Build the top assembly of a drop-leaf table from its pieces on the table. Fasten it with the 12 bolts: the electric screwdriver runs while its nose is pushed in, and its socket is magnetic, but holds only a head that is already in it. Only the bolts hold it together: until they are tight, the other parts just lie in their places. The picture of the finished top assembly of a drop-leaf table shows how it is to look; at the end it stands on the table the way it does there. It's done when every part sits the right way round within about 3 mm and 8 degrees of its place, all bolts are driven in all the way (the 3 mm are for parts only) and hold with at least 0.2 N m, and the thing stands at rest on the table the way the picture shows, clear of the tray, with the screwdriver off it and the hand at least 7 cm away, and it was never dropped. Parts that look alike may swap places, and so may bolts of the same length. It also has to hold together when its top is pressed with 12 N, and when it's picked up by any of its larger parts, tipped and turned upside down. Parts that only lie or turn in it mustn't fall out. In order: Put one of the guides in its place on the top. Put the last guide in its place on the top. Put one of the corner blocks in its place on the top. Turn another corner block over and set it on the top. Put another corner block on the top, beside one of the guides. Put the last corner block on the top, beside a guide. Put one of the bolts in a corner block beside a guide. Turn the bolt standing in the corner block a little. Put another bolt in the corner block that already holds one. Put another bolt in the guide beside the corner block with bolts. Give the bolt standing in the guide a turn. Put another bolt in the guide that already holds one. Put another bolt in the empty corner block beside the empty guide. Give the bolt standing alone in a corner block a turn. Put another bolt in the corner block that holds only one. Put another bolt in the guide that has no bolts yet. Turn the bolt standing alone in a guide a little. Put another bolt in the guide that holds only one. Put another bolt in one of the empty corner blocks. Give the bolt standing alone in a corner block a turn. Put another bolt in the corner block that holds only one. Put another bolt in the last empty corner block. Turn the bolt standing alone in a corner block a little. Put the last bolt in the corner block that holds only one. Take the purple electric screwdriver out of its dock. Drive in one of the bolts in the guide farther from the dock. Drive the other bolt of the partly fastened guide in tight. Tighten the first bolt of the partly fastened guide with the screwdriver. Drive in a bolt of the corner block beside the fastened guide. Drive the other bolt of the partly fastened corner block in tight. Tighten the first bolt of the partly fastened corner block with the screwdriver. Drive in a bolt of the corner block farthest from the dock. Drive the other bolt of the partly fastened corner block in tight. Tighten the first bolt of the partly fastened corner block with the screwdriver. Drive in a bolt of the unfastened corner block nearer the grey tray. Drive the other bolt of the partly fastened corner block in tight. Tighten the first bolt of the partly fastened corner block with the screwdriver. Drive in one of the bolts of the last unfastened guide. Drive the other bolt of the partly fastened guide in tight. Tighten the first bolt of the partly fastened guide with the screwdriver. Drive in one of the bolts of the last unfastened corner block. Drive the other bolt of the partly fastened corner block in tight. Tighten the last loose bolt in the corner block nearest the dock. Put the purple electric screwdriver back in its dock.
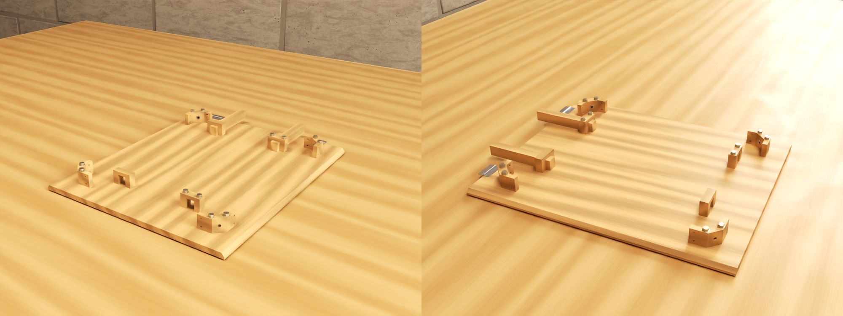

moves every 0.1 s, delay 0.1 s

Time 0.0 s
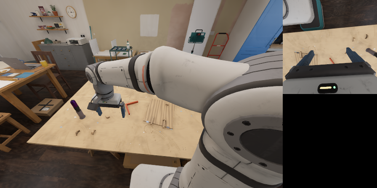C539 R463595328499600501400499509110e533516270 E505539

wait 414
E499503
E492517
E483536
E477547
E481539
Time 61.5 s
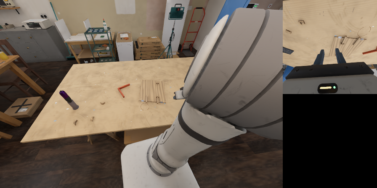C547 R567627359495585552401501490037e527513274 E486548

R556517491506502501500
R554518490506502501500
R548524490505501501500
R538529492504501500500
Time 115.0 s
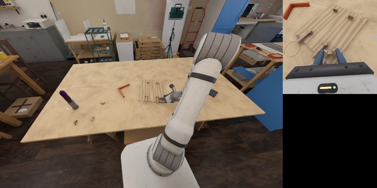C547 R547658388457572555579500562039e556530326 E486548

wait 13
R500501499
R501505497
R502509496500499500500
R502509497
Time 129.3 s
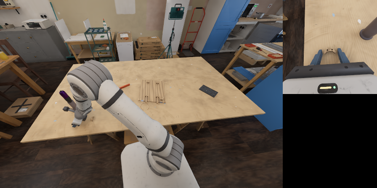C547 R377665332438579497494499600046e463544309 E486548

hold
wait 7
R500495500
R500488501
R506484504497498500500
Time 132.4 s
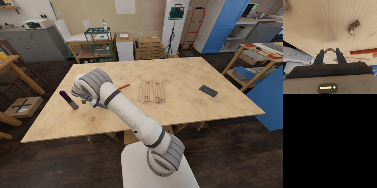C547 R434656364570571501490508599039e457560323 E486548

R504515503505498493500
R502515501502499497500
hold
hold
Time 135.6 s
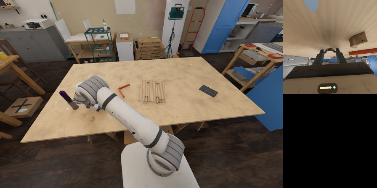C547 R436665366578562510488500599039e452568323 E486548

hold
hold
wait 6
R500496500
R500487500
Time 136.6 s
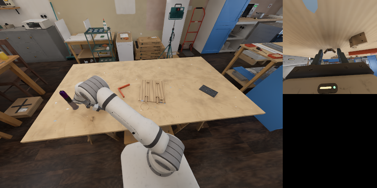C547 R436665366578562510488500599047e452569323 E486548

R500478500500500503505
R501475500499500509500
R501480500498500515500
R501489500498500519500
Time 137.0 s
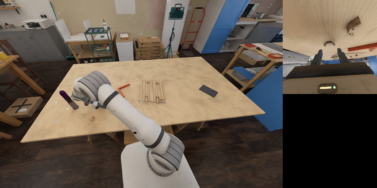C547 R436658366575566510488500599050e455562322 E486548

R501497500498500520500
R501500500497500520500
R500500500497500520500
R499499500497501521500
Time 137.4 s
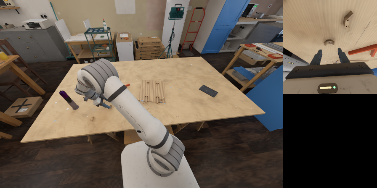C547 R437656366554584507488499599052e465549320 E486548

R499499500498501521500
R500499500498500521500
R500499500498500520500
R500498500497500520500
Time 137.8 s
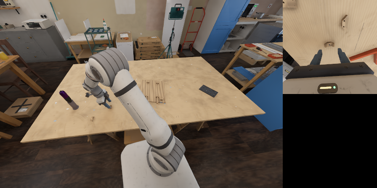C547 R436655366524597504488499599052e476539319 E486548

R499498500497500520500
R499497499497500521500
R500497499498500521500
R500497500498500521500
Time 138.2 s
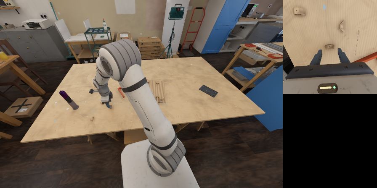C547 R436654366500600500489500599052e486533318 E486548

R499497500497500520500
R499496500497500520500
R499495500498500521500
R500495500498500521500
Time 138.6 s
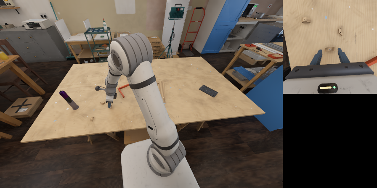C547 R436653366468595497489499599052e494529319 E486548

R500495500497500520500
R500496500497500520500
R500499500498500520500
R500506501498500518500
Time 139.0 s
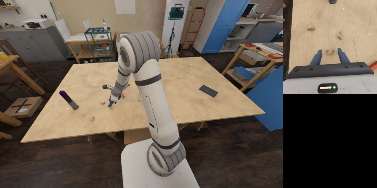C547 R436651366443582494489500599052e499528322 E486548

R500513501499500514500
R500518500499500509500
R500516500
R499510500
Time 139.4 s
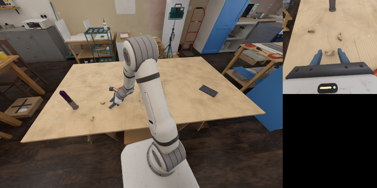C547 R436656366430571493490500599052e500533330 E486548

hold
hold
hold
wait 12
R500503499
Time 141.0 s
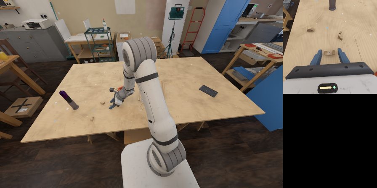C547 R436658366430571493489500599052e499535332 E486548

R500508498500499500500
R499511498
R499511499
R500510499
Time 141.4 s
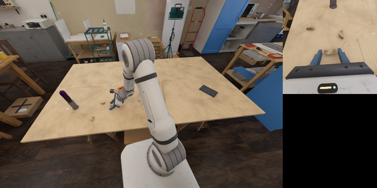C547 R436661366430571492489500599052e498537333 E486548

R500509500
R500506500
hold
hold
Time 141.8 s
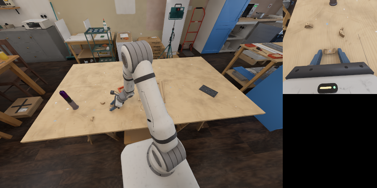C547 R436664366430571492489500599052e496539336 E486548

R500499500500500500483
hold
hold
R500500500
hold
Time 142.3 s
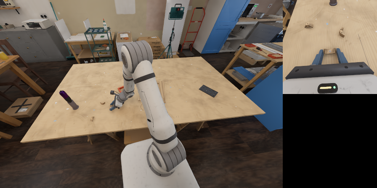C547 R436664366430571492489500599040e496539336 E486548

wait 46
R500496500
R501487501
R507480505502500498500
R521479514505499493500
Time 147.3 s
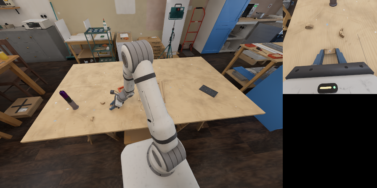C547 R436662366430571492489500599039e497538335 E486548

R536484524508497488500
R545492531510497485500
R549499533511497483500
R550501534511496482500
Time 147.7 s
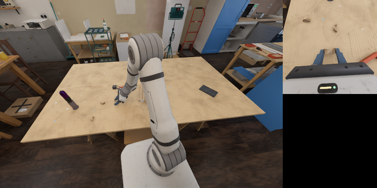C547 R448656374441580498485492599039e504531330 E486548

R550501534510496482500
R551501534510496482500
R551500534510496482500
R552499534509496481500
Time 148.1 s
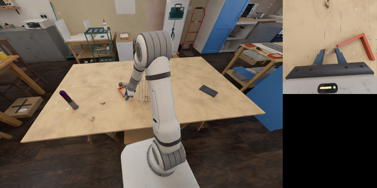C547 R468656388461592507477483596039e510530329 E486548

R552499535509496481500
R551500535509496481500
R551500534508495481500
R550499534508495481500
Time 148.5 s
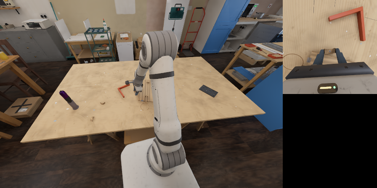C547 R487656400482597516467478592039e514530331 E486548

R551499534507496481500
R551498534507496480500
R551497534507496480500
R551497533507495480500
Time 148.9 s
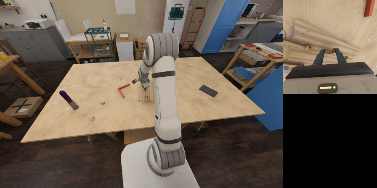C547 R510655415508596527455480587039e517533336 E486548

R551496533506496480500
R551497533506496480500
R551497533506496480500
R551497533505496480500
